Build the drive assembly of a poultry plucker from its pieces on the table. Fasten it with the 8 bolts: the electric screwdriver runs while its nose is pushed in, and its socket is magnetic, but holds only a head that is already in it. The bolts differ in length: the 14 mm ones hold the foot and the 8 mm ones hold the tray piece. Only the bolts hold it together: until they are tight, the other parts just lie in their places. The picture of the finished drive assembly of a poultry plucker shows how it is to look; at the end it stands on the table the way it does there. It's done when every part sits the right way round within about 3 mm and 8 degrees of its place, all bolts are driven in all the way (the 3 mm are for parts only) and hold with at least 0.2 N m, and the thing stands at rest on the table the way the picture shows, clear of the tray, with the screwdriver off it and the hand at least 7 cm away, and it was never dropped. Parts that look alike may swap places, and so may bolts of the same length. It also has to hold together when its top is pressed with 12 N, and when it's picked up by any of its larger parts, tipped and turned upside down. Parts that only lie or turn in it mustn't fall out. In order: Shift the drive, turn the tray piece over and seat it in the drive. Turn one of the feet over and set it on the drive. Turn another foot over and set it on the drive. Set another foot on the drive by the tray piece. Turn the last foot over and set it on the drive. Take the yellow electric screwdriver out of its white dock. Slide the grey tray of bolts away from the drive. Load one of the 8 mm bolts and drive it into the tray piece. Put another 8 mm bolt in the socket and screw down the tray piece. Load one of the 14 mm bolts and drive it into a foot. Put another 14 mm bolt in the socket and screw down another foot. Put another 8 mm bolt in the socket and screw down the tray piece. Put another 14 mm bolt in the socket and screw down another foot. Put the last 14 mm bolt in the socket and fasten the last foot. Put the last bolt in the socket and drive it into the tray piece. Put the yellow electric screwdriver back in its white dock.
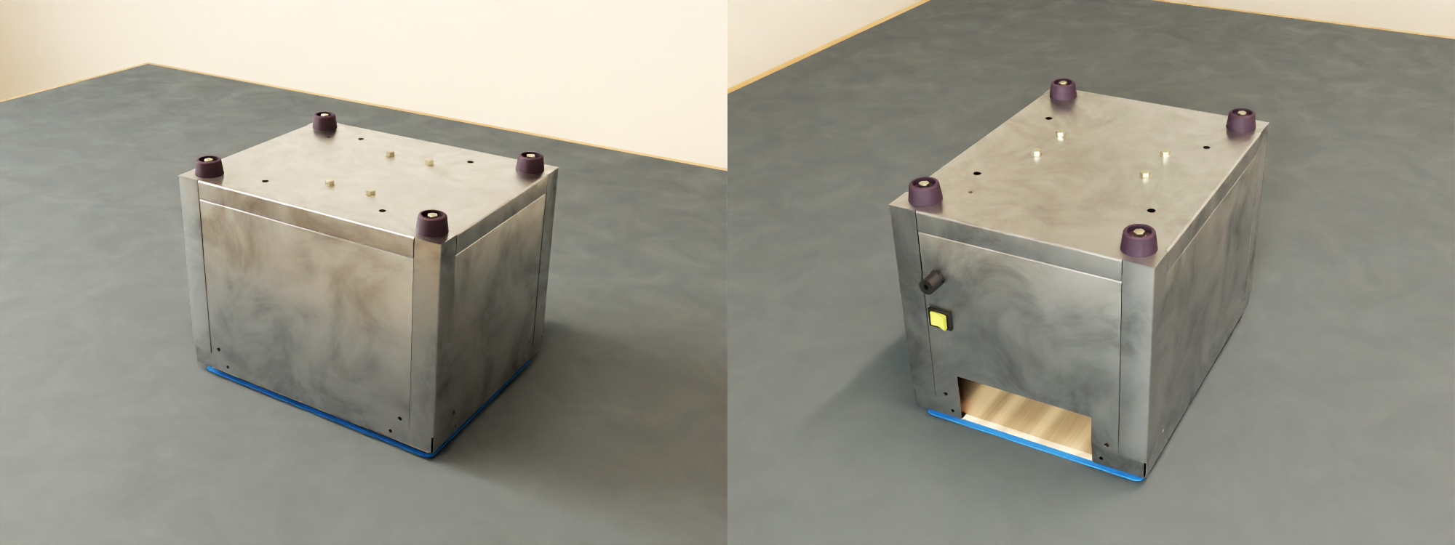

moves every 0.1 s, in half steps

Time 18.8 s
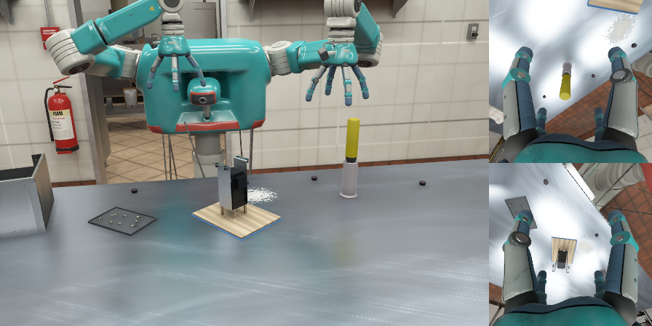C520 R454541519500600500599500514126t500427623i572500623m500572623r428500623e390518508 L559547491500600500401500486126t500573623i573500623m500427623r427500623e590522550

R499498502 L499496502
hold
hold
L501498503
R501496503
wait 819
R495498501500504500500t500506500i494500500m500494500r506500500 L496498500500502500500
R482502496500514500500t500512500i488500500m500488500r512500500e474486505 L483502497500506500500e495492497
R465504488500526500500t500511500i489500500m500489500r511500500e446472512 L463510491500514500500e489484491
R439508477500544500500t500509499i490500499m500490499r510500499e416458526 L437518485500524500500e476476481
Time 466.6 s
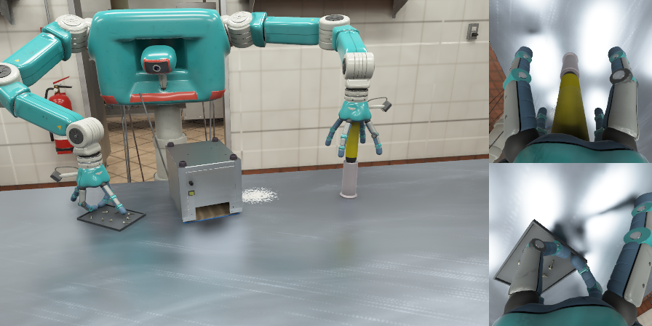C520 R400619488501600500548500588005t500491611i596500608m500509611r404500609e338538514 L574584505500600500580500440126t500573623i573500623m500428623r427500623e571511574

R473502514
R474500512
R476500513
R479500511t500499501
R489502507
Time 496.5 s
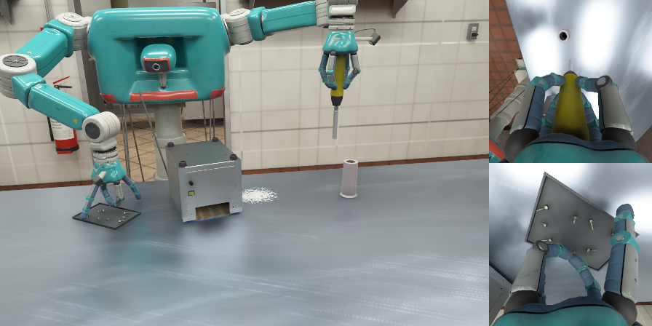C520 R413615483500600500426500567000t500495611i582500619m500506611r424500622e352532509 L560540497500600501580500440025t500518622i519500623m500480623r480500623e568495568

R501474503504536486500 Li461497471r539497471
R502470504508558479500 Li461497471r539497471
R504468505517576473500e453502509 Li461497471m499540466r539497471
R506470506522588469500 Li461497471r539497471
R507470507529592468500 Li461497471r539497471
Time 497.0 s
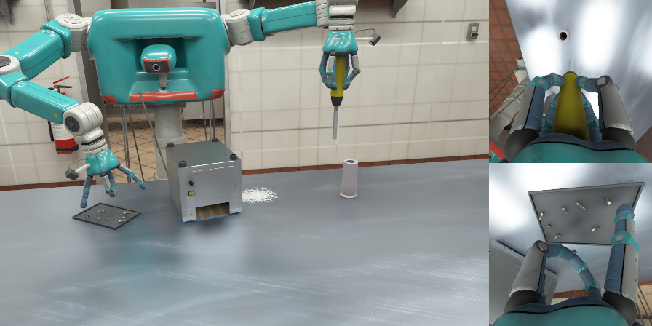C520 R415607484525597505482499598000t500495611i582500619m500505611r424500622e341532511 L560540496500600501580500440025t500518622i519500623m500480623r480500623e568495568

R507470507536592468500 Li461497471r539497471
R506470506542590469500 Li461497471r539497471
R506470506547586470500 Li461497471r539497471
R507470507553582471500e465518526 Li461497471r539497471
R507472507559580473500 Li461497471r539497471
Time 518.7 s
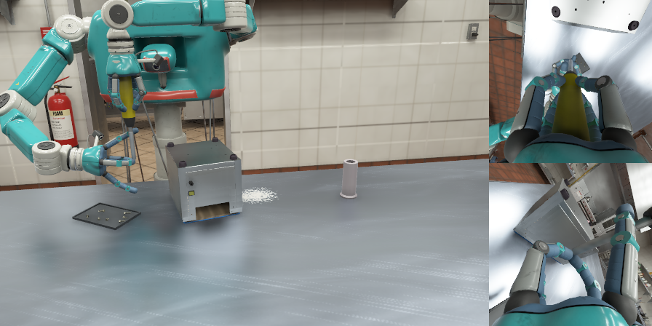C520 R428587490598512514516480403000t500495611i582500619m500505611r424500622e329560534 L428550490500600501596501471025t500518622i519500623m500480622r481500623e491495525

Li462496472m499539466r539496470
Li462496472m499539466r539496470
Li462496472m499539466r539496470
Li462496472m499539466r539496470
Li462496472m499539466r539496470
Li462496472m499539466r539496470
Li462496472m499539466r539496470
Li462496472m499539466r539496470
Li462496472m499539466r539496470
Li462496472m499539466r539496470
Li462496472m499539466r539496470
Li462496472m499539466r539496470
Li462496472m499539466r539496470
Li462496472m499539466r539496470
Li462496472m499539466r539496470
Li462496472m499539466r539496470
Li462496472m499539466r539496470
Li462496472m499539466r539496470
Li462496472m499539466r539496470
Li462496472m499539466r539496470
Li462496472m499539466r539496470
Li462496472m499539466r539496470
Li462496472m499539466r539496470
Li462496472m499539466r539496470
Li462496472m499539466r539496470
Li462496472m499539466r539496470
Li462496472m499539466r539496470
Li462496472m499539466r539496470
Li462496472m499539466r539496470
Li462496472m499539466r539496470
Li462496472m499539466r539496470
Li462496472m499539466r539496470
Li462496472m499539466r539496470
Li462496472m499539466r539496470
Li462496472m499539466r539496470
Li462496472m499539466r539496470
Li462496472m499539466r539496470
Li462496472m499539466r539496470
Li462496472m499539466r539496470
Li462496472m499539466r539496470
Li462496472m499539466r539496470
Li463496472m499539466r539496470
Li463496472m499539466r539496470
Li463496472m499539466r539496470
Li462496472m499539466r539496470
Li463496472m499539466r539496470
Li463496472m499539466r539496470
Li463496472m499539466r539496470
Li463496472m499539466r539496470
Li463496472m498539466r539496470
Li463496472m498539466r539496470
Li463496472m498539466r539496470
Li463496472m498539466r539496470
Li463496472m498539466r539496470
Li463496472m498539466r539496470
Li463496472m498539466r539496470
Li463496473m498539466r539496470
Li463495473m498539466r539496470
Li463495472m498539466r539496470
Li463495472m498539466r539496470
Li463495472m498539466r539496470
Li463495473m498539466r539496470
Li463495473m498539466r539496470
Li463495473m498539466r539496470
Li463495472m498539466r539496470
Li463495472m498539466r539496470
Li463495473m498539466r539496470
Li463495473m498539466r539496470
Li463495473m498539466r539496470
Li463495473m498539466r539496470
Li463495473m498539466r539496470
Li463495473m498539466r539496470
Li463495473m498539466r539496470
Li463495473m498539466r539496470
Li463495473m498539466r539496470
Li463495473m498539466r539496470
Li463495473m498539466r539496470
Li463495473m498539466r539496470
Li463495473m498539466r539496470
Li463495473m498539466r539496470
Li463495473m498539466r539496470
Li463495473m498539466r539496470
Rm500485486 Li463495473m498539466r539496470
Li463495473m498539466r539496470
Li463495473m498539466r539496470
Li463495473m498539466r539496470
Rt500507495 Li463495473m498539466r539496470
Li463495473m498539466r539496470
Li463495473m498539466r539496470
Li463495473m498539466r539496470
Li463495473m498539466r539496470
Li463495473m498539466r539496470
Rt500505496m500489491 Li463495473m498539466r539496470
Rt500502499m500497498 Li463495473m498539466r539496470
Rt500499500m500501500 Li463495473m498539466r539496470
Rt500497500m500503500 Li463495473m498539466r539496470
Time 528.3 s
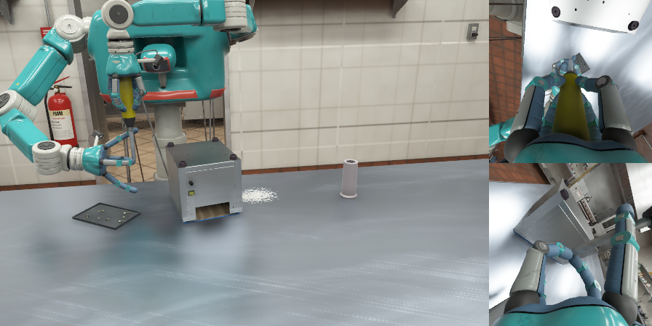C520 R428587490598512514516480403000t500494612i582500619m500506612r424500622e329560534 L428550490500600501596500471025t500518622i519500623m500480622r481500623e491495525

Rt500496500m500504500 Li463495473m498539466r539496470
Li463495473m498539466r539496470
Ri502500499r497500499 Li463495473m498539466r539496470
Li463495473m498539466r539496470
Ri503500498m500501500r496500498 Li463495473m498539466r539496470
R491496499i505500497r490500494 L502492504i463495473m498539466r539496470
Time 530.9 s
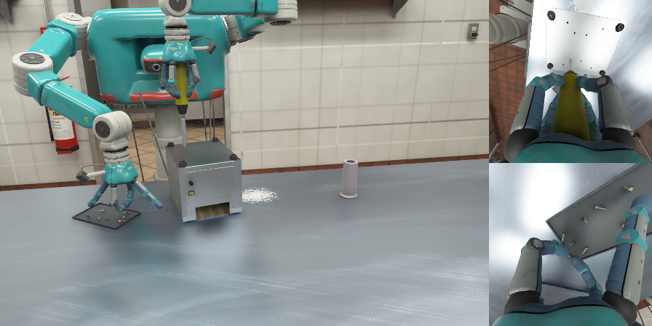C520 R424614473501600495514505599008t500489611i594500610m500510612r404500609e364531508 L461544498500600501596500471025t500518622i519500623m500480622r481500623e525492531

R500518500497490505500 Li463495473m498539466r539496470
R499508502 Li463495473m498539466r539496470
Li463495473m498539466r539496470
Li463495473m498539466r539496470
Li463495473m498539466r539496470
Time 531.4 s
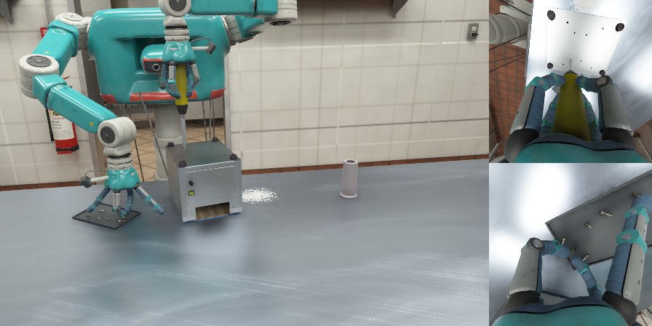C520 R424616473499600493510507599008t500489611i594500610m500510612r404500609e366533509 L461544498500600501596500471025t500518622i519500623m500480622r481500623e525492531

Li463495473m498539466r539496470
Li463495473m498539466r539496470
Li463495473m498539466r539496469
Li463495473m498539466r539496469
Li463495473m498539466r539496470
Li463495473m498539466r539496470
Li463495473m498539466r539496470
Li463495473m498539466r539496469
Li463495473m498539466r539496469
Li463495473m498539466r539496469
Li463495473m498539466r539496469
Li463495473m498539466r539496469
Li463495473m498539466r539496469
Li463495473m498539466r539496469
Li463495473m498539466r539496469
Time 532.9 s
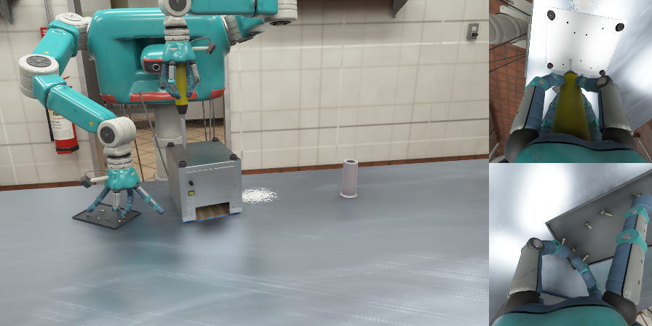C520 R424616473499600493510507599008t500489611i594500610m500510612r404500609e366533509 L461544498500600501596500471025t500518622i519500623m500480622r481500623e525492531

Li463495473m498539466r539496469
Li463495473m498539466r539496469
Li463495473m498539466r539496469
Li463495473m498539466r539496469
Li463495473m498539466r539496469
Li463495473m498539466r539496469
Li463495473m498539466r539496469
Li463495473m498539466r539496469
Li463495473m498539466r539496469
Li463495473m498539466r539496469
Li463495473m498539466r539496469
Li463495473m498539466r539496469
Li463495473m498539466r539496469
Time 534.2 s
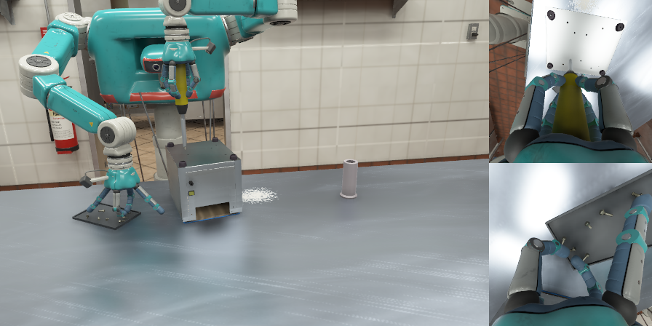C520 R424616473499600493510507599008t500489611i594500610m500510612r404500609e366533509 L461544498500600501596500471025t500518622i519500623m500480622r481500623e525492531

Li463495473m498539466r539496469
Li463495473m498539466r539496469
Li463495473m498539466r539496469
Li463495473m498539466r539496469
Li463495473m498539466r539496469
Li463495473m498539466r539496469
Li463495473m498539466r539496469
Li463495473m498539466r539496469
Li463495473m498539466r539496469
Li463495473m498539466r539496469
Li463495473m498539466r539496469
Li463495473m498539466r539496469
Li463495473m498539466r539496469
Li463495473m498539466r539496469
Li463495473m498539466r539496469
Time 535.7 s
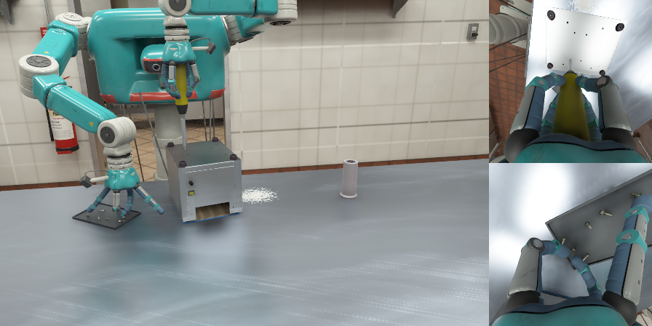C520 R424616473499600493510507599008t500489611i594500610m500510612r404500609e366533509 L461544498500600501596500471025t500518622i519500623m500480622r481500623e525492531

Li463495473m498539466r539496469
Li463495473m498539466r539496469
Li463495473m498539466r539496469
Li463495473m498539466r539496469
Li463495473m498539466r539496469
Li463495473m498539466r539496469
Li463495473m498539466r539496469
Li463495473m498539466r539496469
Li463495473m498539466r539496469
Li463495473m498539466r539496469
Li463495473m498539466r539496469
Li463495473m498539466r539496469
Li463495473m498539466r539496469
Li463495473m498539466r539496469
Li463495473m498539466r539496469
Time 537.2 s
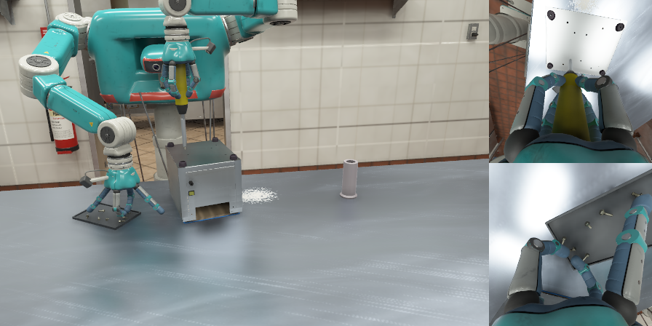C520 R424616473499600493510507599008t500489611i594500610m500510612r404500609e366533509 L461544498500600501596500471025t500518622i519500623m500480622r481500623e525492531

Li463495473m498539466r539496469
Li463495473m498539466r539496469
Li463495473m498539466r539496469
Li463495473m498539466r539496469
Li463495473m498539466r539496469
Li463495473m498539466r539496469
Li463495473m498539466r539496469
Li463495473m498539466r539496469
Li463495473m498539466r539496469
Li463495473m498539466r539496469
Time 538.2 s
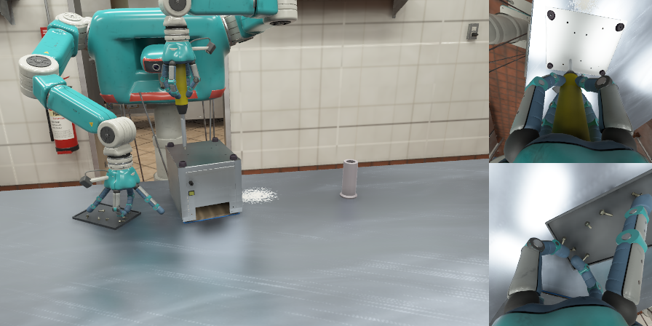C520 R424616473499600493510507599008t500489611i594500610m500510612r404500609e366533509 L461544498500600501596500471025t500518622i519500623m500480622r481500623e525492531

L501498503i463495473m498539466r539496469
L502506501i463495473m498539466r539496469
R499500502 L502510501i463495473m498539466r539496469
R501504503 Li463495473m498539466r539496469
R502508504 Li463495473m498539466r539496469
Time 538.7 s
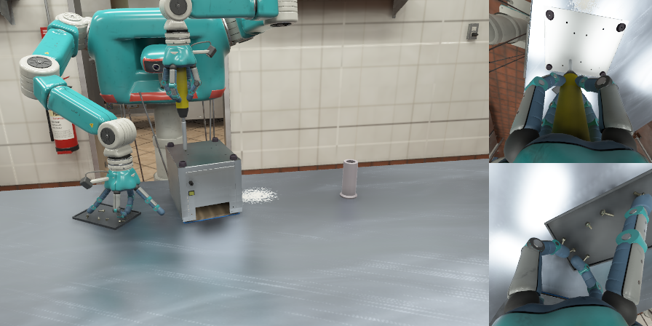C520 R424618473499600493510507599008t500489611i594500610m500510612r404500609e367533509 L461546498500600501596501471025t500518622i519500623m500480622r481500623e525493530

R502510504 Li463495473m498539466r539496469
R501508503 Li463495473m498539466r539496469
R501504503 Li463495473m498539466r539496469
R501502503t500505500i502500498m500494499 Li463495473m498539466r539496469
R499502502 Li463495473m498539466r539496469
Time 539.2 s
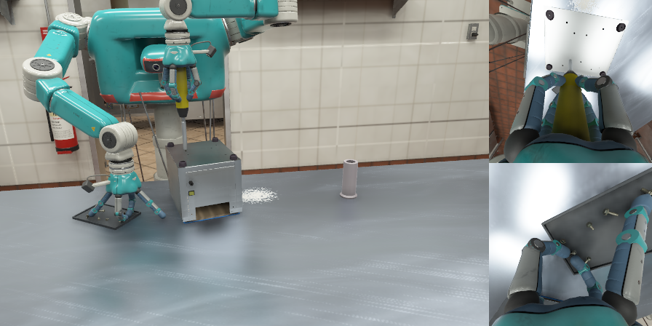C520 R424620473499600493510507599004t500491611i594500610m500508611r404500609e368535510 L461546498500600501596500471025t500518622i519500623m500480622r481500623e525493530

R499502502 Li463495473m498539466r539496469
Rt500505500m500496500 Li463495473m498539466r539496469
Rt500501499i502500498m500498499 Li463495473m498539466r539496469
Rt500503498i500500499m500496497r501500501 Li463495473m498539466r539496469
R499498502t500502497i499500501m500495496r503500502 Li463495473m498539466r539496469
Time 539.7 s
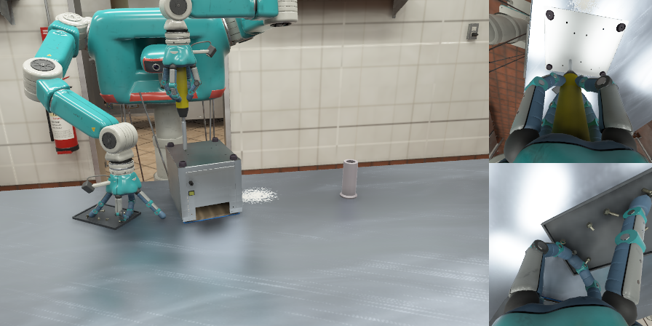C520 R424620473499600493510507599000t500494611i593500612m500505611r405500609e368535510 L461546498500600501596500471025t500518622i519500623m500480622r481500623e525493530

R499488502t500505497i499500501m500494496r503500503 Li463495473m498539466r539496469
R499478502i499500501m500493496r504500503 Li463495473m498539466r539496469
R499472502i498500501m500492495r505500504 Li463495473m498539466r539496469
R499476502t500506495i497500502m500491493r505500504 Li463495473m498539466r539496469
R499486502i497500502m500490492r505500504 Li463495473m498539466r539496469
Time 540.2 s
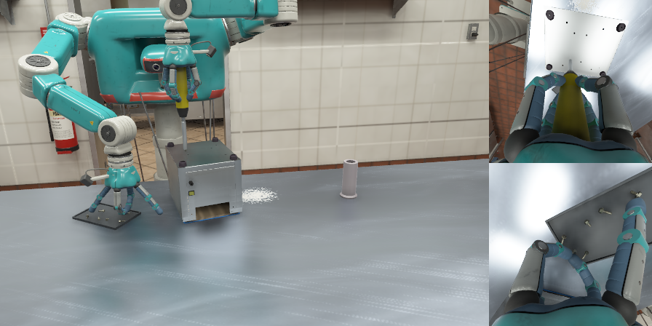C520 R424616473499600493510507599000t500494611i590500614m500505611r411500614e366532509 L461546498500600501596500471025t500518622i519500623m500480622r481500623e525493530

Rt500507494i494500504r504500503 Li463495473m498539466r539496469
R501496503t500508494m500489491 Li463495473m498539466r539496469
Rt500508493i494500504m500488490r501500501 Li463495473m498539466r539496469
Rt500509493i494500503m500487489r502500501 Li463495473m498539466r539496469
Ri495500503 Li463495473m498539466r539496469
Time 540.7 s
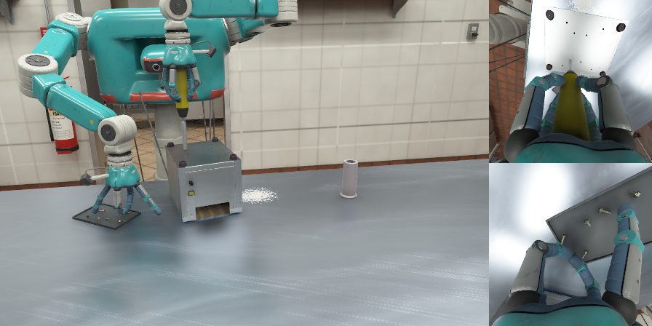C520 R424615473499600493510507599000t500494611i582500619m500505611r415500617e366532509 L461546498500600501596500471025t500518622i519500623m500480622r481500623e525493530

Ri496500502 Li463495473m498539466r539496469
Ri495500502 Li463495473m498539466r539496469
Ri496500502 Li463495473m498539466r539496469
Ri497500502 Li463495473m498539466r539496469
Ri498500501 Li463495473m498539466r539496469
Li463495473m498539466r539496469
Ri499500500 Li463495473m498539466r539496469
Li463495473m498539466r539496469
Li463495473m498539466r539496469
Li463495473m498539466r539496469
Li463495473m498539466r539496469
Li463495473m498539466r539496469
Li463495473m498539466r539496469
Li463495473m498539466r539496469
Li463495473m498539466r539496469
Li463495473m498539466r539496469
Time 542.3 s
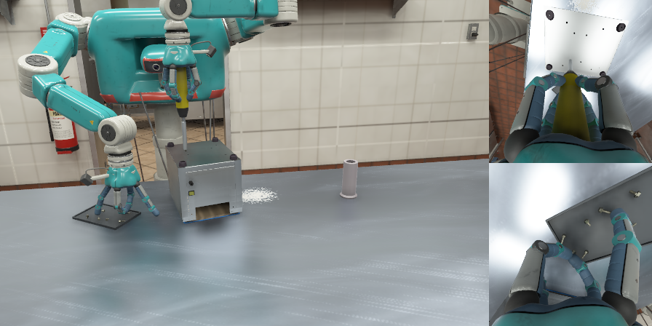C520 R424615473499600493510507599000t500494612i575500622m500505611r420500620e366532509 L461546498500600501596500471025t500518622i519500623m500480622r481500623e525493530

Li463495473m498539466r539496469
Li463495473m498539466r539495469
Li463495473m498539466r539495469
Li463495473m498539466r539495469
Li463495473m498539466r539495469
Li463495473m498539466r539495469
Li463495473m498539466r539495469
Li463495473m498539466r539495469
Li463495473m498539466r539495469
Li463495473m498539466r540495469
Li463495473m498539466r540495469
Li463495473m498539466r539495469
Li463495473m498539466r539495469
Li463495473m498539466r539495469
Li463495473m498539466r539495469
Li463495473m498539466r539495469
Li463495473m498539466r539495469
Li463495473m498539466r539495469
Li463495473m498539466r539495469
Li463495473m498539466r539495469
Li463495473m498539466r539495469
Li463495473m498539466r539495469
Li463495473m498539466r539495469
Li463495473m498539466r539495469
Li463495473m498539466r539495469
Li463495473m498539466r539495469
Li463495473m498539466r539495469
Li463495473m498539466r539495469
Li463495473m498539466r539495469
Li463495473m498539466r539495469
Li463495473m498539466r539495469
Li463495473m498539466r539495469
Li463495473m498539466r539495469
Li463495473m498539466r539495469
Li463495473m498539466r539495469
Li463495473m498539467r539495469
Li463495473m498539467r539495469
Li463495473m498539466r539495469
Li463495473m498539466r539495469
Li463495473m498539466r539495469
Li463495473m498539467r539495469
Li463495473m498539467r539495469
Li463495473m498539466r539495469
Li463495473m498539466r539495469
Li463495473m498539466r539495469
Li463495473m498539467r539495469
R493498500502500501500 L499496502i463495473m498539467r539495469
R480502497507500500500 L499500502i463495473m498539466r539495469
R470506496510500499500 L499502502i463495473m498539466r539495469
R470508496508500498500 Li463495473m498539466r539495469
